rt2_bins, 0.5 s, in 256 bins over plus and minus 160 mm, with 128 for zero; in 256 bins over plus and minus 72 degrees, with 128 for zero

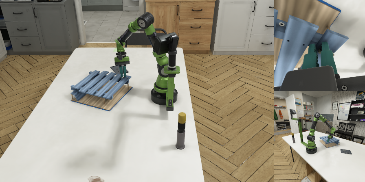R 271 -107 107, -8 31 -95, -97 -26 0, 11. Camera 27 1501 971, 8 -85 -52, -100 -8 -3

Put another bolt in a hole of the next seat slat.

0 132 115 146 124 127 140 225
